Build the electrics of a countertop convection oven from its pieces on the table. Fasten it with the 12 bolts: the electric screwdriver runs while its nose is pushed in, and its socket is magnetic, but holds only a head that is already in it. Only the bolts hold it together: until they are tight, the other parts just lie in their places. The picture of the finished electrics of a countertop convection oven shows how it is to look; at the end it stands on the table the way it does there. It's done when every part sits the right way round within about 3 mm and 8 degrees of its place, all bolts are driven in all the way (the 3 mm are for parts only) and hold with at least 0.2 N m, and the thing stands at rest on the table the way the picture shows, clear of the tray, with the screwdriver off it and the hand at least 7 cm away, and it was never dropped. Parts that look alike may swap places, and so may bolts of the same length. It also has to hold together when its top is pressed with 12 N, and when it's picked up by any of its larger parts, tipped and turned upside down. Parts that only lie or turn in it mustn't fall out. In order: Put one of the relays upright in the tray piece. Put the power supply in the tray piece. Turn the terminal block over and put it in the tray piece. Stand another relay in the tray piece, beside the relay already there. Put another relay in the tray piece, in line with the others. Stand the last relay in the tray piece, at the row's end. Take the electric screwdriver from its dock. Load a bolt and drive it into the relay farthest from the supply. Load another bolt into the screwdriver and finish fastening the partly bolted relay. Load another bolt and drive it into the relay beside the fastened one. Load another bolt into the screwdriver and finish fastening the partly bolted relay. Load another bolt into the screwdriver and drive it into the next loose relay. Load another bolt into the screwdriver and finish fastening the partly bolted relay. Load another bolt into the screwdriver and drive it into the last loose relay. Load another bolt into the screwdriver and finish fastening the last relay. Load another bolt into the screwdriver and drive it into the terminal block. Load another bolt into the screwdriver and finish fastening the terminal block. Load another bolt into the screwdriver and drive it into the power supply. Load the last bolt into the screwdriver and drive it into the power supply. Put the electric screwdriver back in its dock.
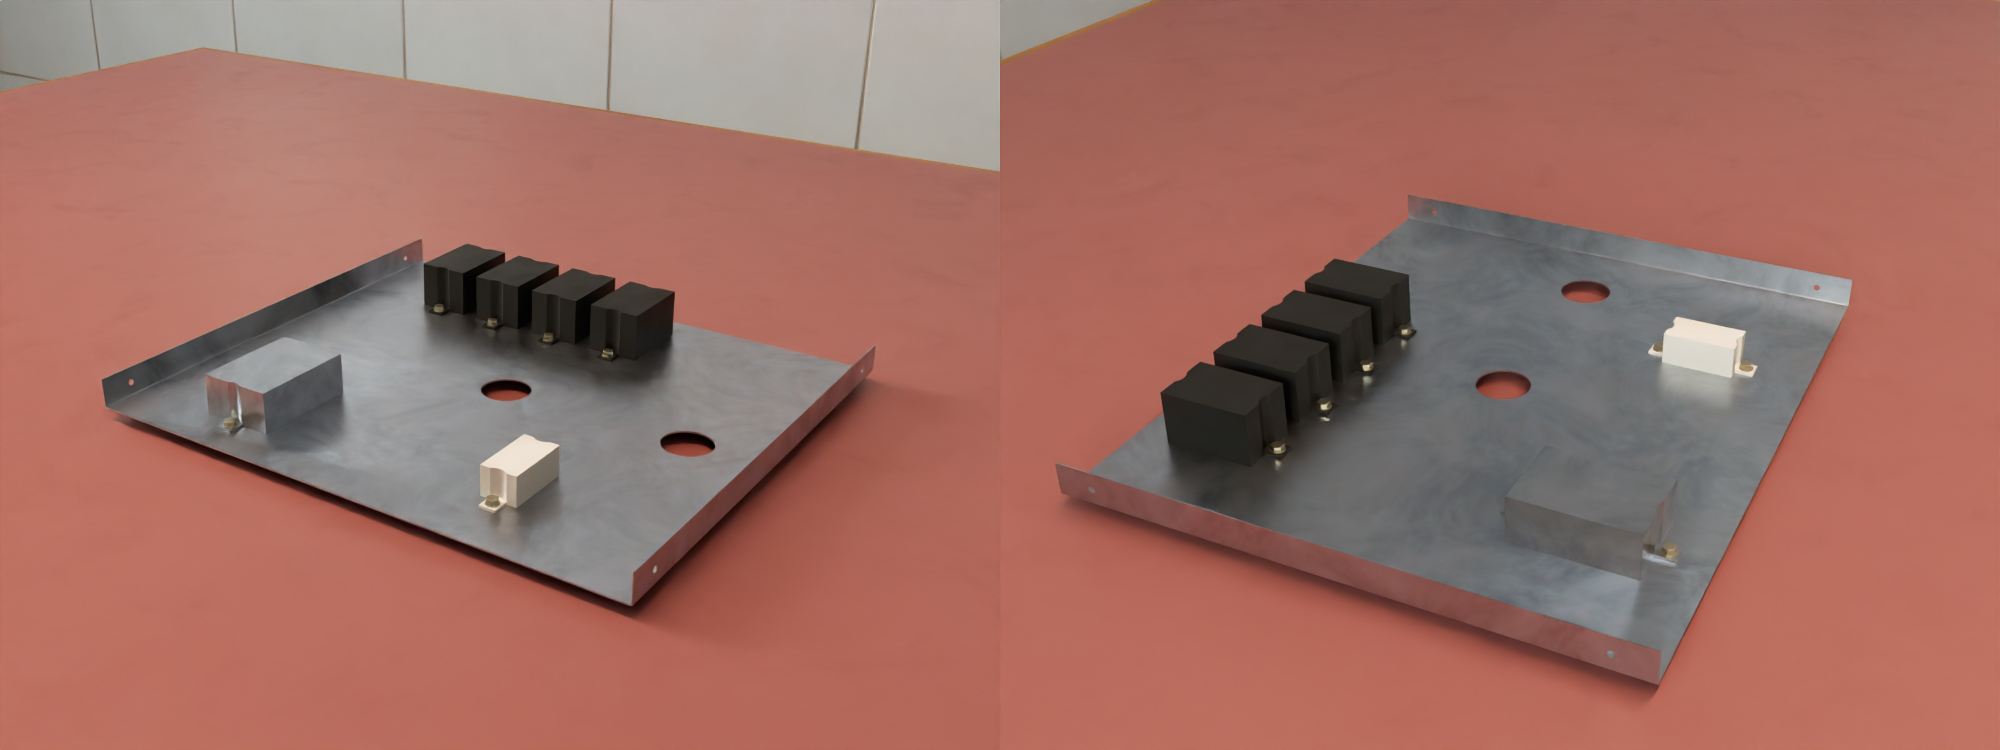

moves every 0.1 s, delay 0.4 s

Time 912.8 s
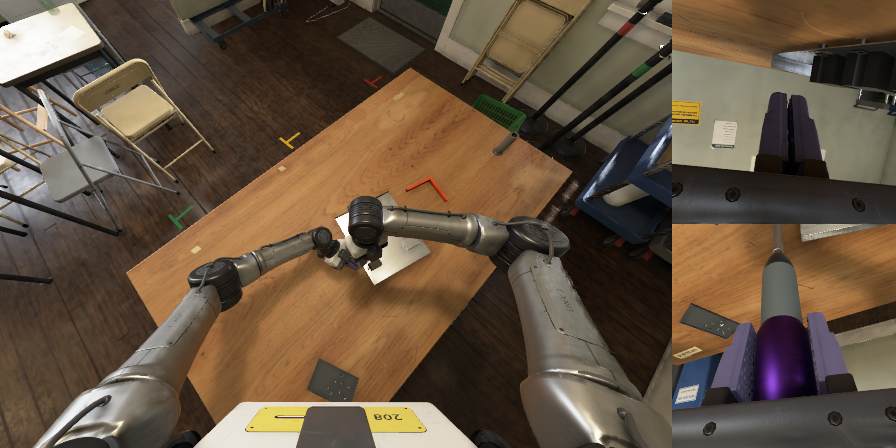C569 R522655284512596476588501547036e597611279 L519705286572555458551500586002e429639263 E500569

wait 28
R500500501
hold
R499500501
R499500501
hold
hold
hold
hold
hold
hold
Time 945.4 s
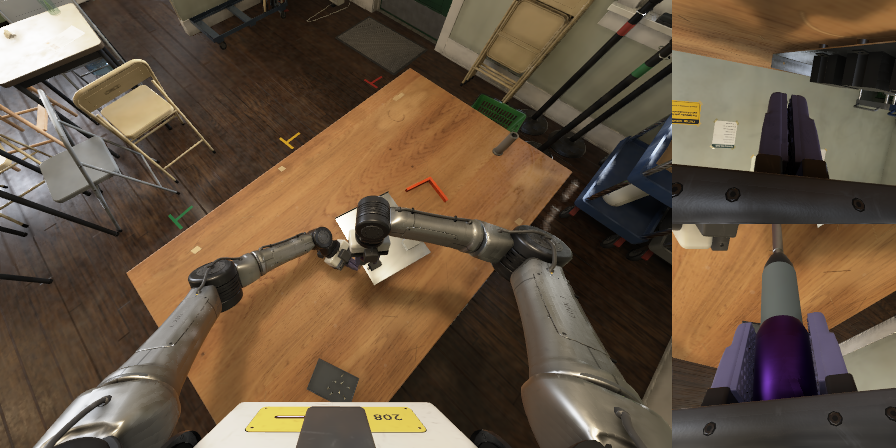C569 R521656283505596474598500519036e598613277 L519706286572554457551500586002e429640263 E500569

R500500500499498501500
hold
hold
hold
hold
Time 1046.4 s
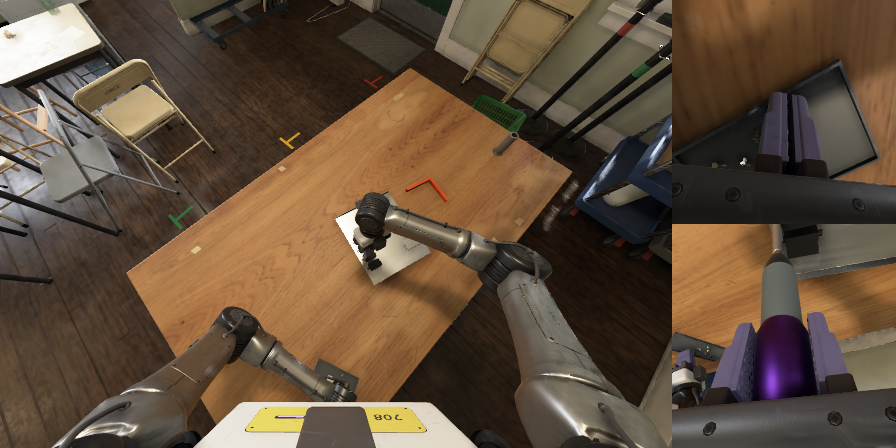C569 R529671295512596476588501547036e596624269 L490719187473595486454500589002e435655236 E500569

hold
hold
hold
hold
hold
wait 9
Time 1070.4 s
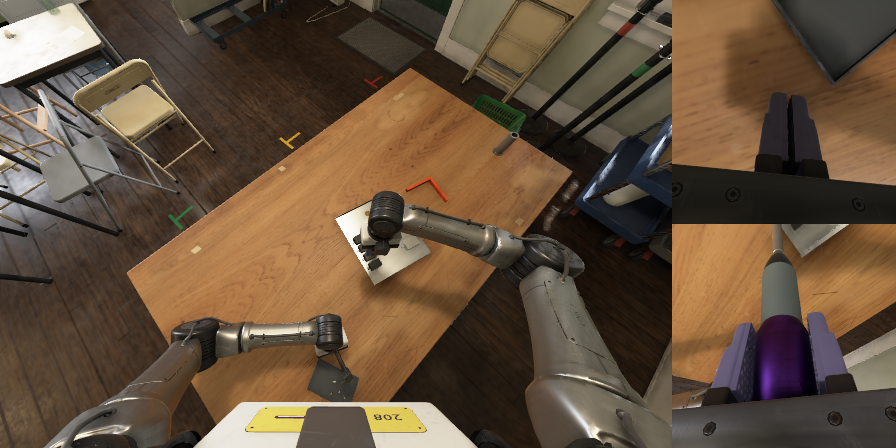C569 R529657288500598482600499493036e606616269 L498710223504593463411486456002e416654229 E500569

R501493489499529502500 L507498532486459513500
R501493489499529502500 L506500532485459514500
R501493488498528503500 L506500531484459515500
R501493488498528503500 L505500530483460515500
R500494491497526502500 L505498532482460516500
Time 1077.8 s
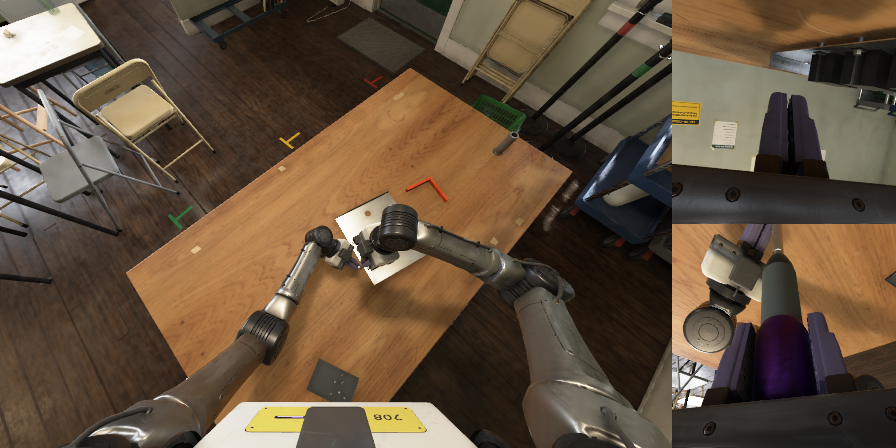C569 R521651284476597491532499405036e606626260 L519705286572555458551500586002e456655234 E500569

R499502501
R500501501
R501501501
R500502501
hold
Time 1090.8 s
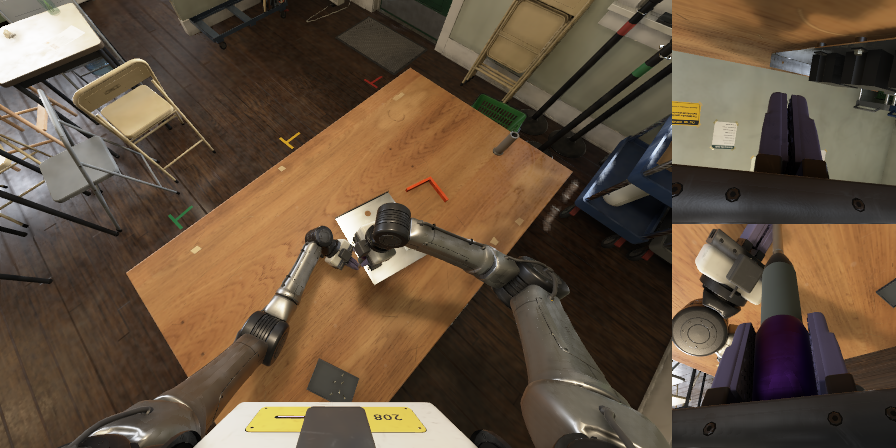C569 R519655285478597486552499415036e604626262 L519705286572555458551500586002e456655234 E500569

R502500499501462500500
R502500499500462500500e493487514
R503500499500462500500
R503500500500463500500
R502500500500464500500e494481518
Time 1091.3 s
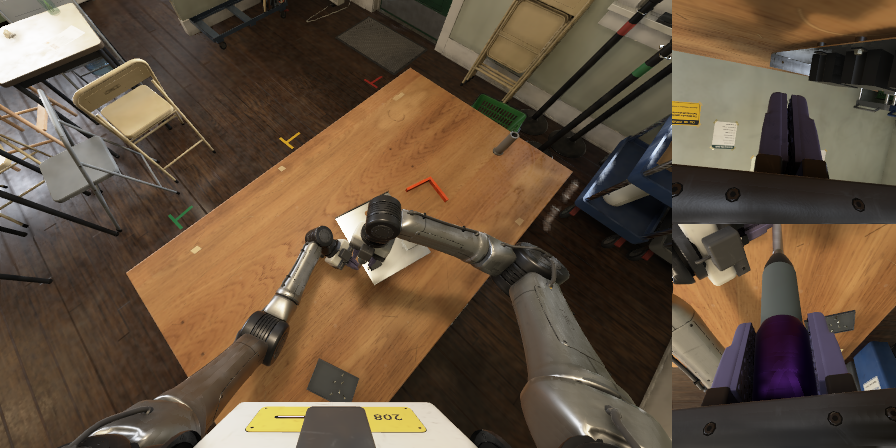C569 R521655284492597475596500471036e601621269 L519705286572555458551500586001e456655234 E500569

R501499500500466500500e494478519
R502499502500473500500
R502500501500481500500
R501501500500489500500
R500500500500495499500
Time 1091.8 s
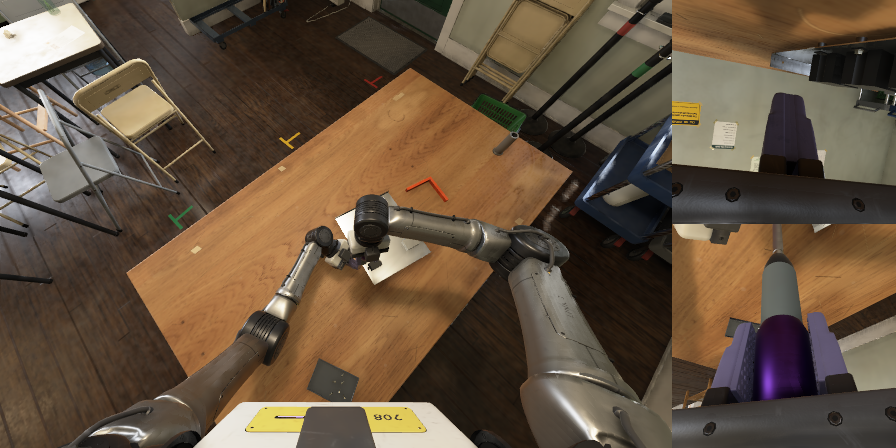C569 R522655284507597475595501530036e598612277 L519705286572555458551500586000e456655234 E500569

hold
hold
hold
hold
hold
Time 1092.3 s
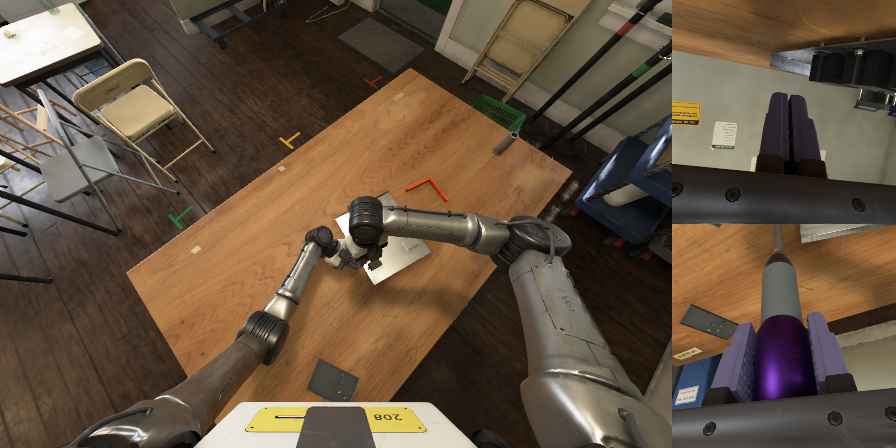C569 R522655284512596476588501548036e596611279 L519705286572555458551500586002e456655234 E500569

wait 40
R500499501
R500499502
hold
R500499501500503500500
R500499500500506500500
R500499500500512500500
R499499499501517500500
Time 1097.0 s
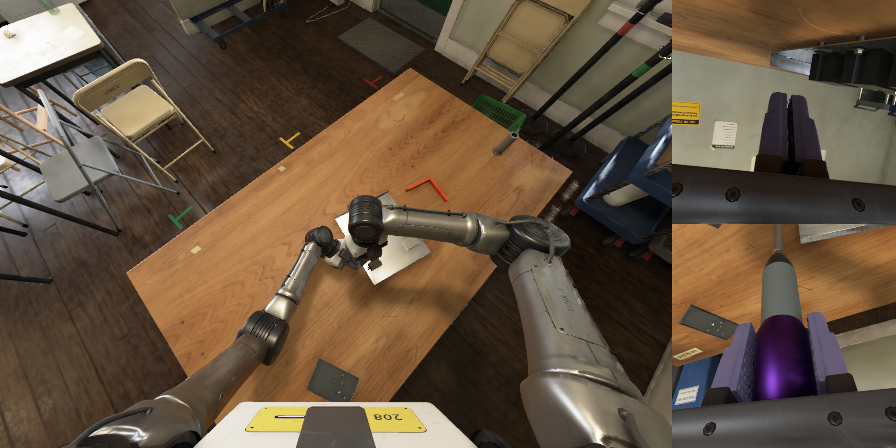C569 R522655284512596476588501547036e596610279 L519705286572555458551500586002e456655234 E500569

R498499499500522500500
R498499499500524500500
R499499500500523500500
R499499500500519501500
R499500500500513501500
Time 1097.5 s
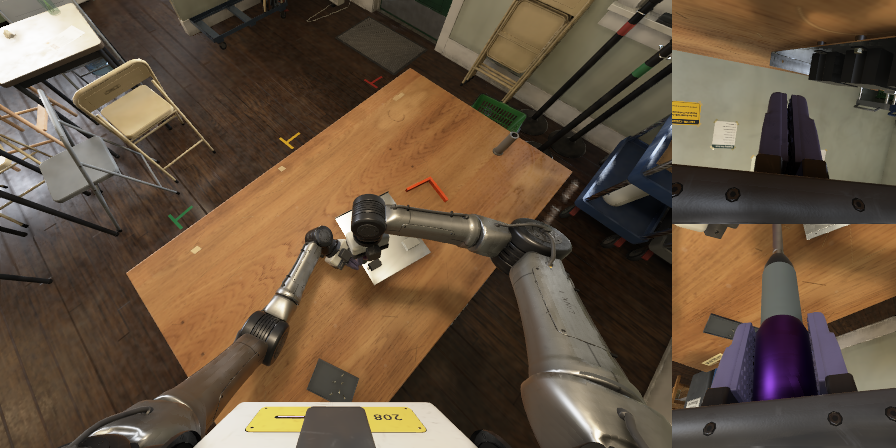C569 R522655284506596474597500525036e598612277 L519705286572555458551500586002e456655234 E500569

R499499501500508500500
hold
R500499500500501500500
hold
hold
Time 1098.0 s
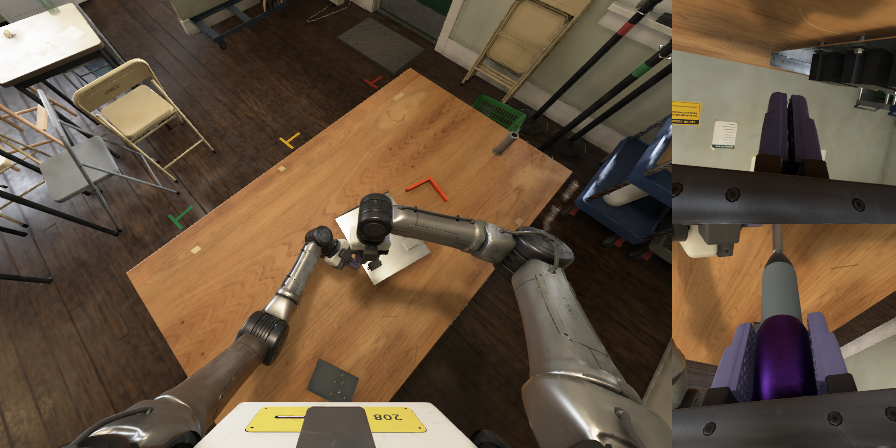C569 R521655284498596474600500495036e600615274 L519705286572555458551500586002e456655234 E500569

hold
hold
hold
hold
hold
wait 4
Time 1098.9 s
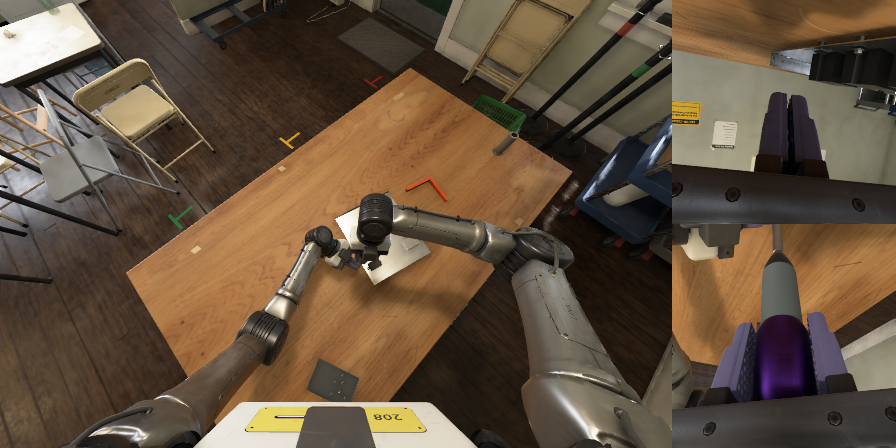C569 R521655284498596474600500494036e600615274 L519705286572555458551500586002e456655234 E500569

hold
hold
hold
hold
hold
hold
hold
hold
hold
hold
hold
hold
hold
hold
hold
hold
hold
hold
hold
hold
hold
hold
hold
hold
hold
R501499500
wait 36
R500499501
R500499501500503500500
R499499501500507500500
R499500500500513500500e503501497
R498500500500522500500
R498499501500529500500
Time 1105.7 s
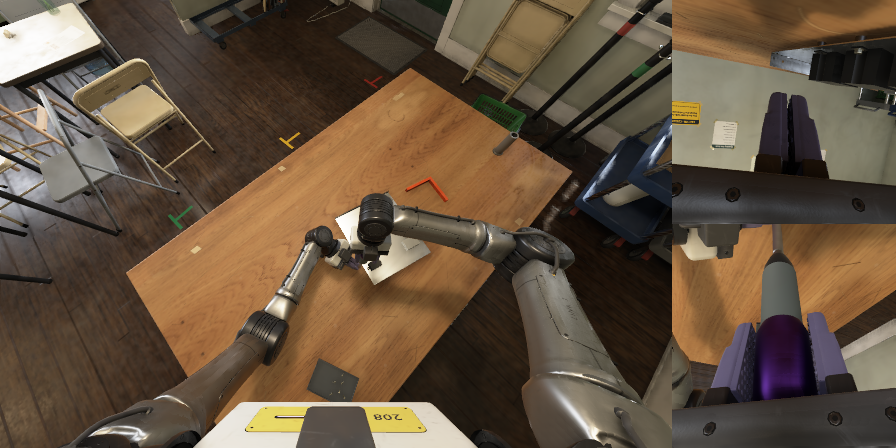C569 R521655284498596474600500494036e601615274 L519705286572555458551500586002e456655234 E500569

R498499501500534500500
R498499501500536500500
R498499502500538500500
R498499502500537500500
R499500502500535500500
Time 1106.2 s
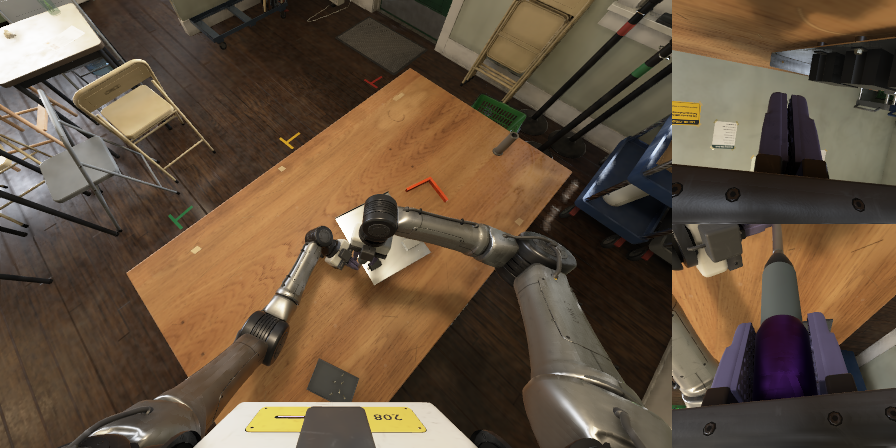C569 R520655284488597477588500453036e603618270 L519705286572555458551500586002e456655234 E500569

R500500502500529500500e505506491
R500500502500522500500
R500500501500514500500
hold
hold
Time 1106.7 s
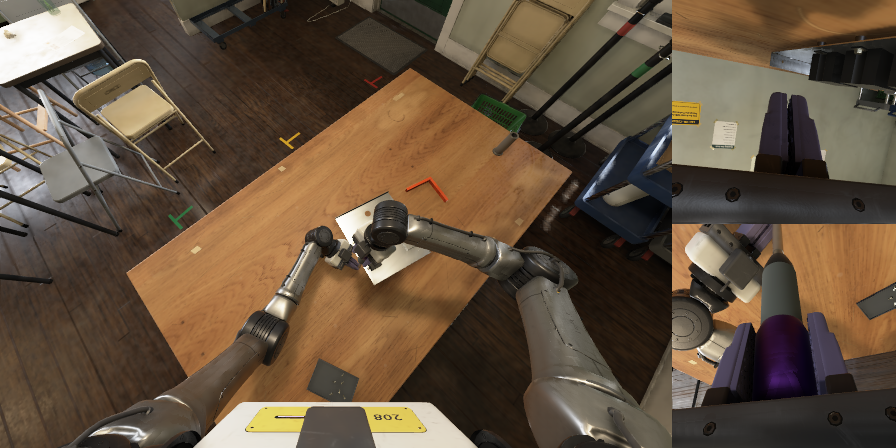C569 R519655285478597487548499412036e606623264 L519705286572555458551500586002e456655234 E500569

R500500500500500500500
hold
hold
hold
hold
hold
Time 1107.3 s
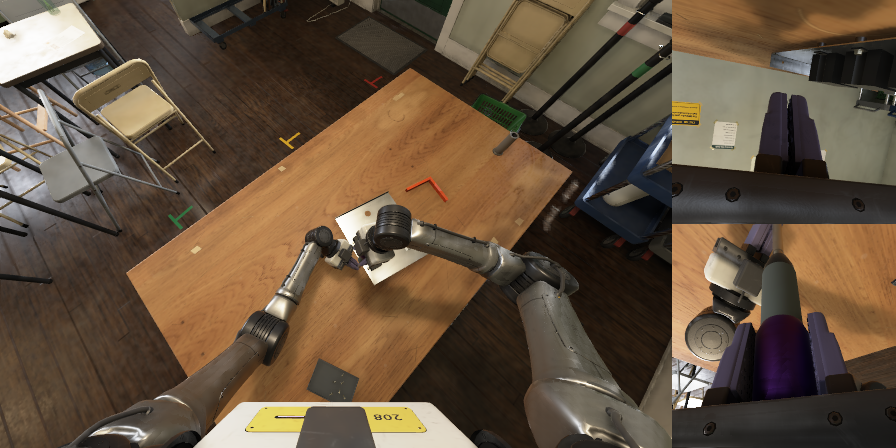C569 R519655285476597491532499405036e606623263 L519705286572555458551500586002e456655234 E500569

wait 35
R500498500
R500496501
R500494501
R500493501
R500494500
R500495500
R502496499
R503496498
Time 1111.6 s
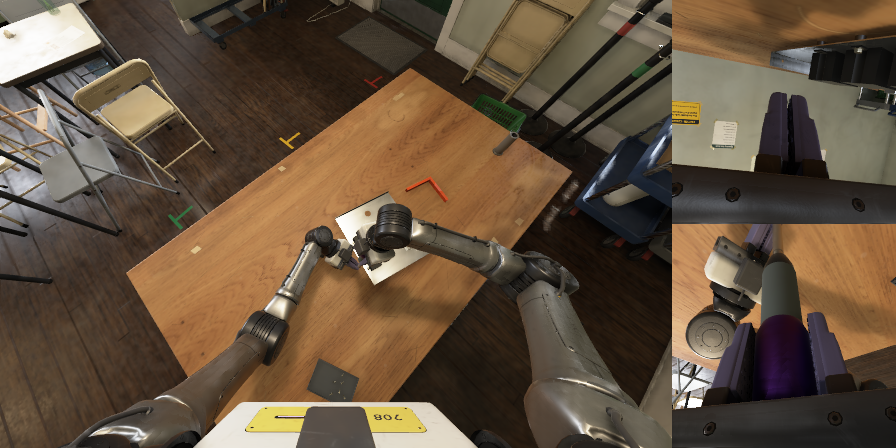C569 R519653285476597491532499405036e606623263 L519705286572555458551500586002e456655234 E500569

R504497497
R503497497
R502498498 L500501500
hold
hold
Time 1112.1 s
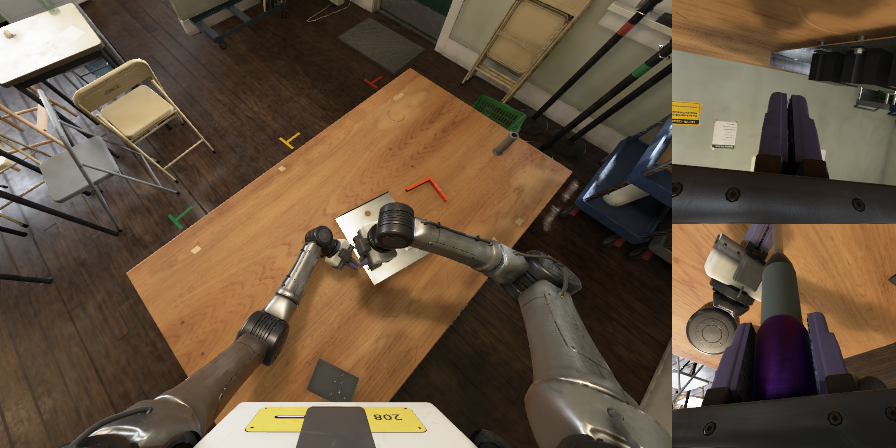C569 R521652284476597491532499405036e607622263 L519705286572555458551500586002e456655234 E500569

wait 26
R499501501
R498504501
R497506502
R497506502
L500499500
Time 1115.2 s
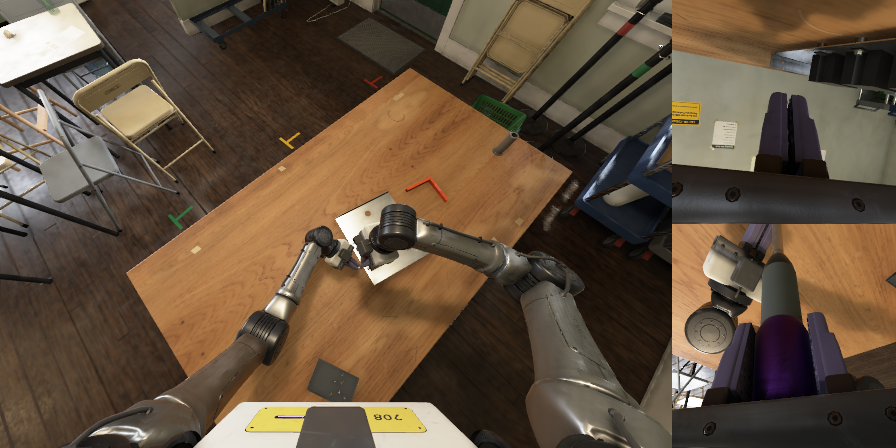C569 R521652284476597491532499405036e608622263 L519705286572555458551500586002e456655234 E500569

R500502500
R500501500
R500502500
R500501500
R501501500
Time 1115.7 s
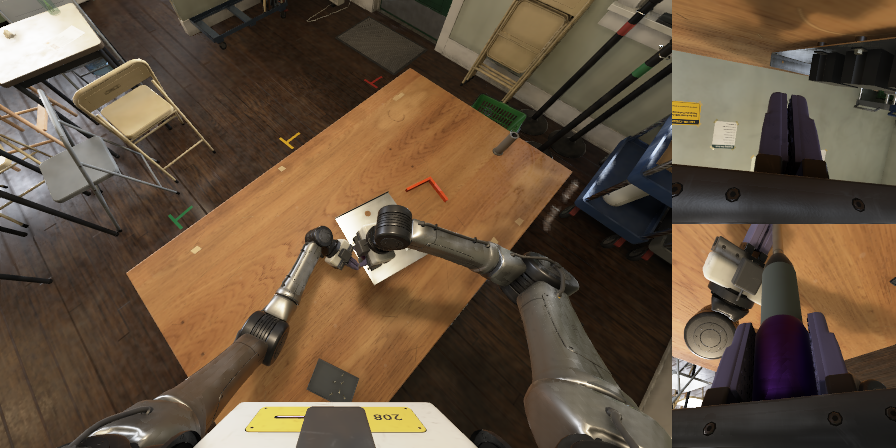C569 R520654285476597491532499405036e607623263 L519705286572555458551500586002e456655234 E500569

hold
hold
hold
hold
hold
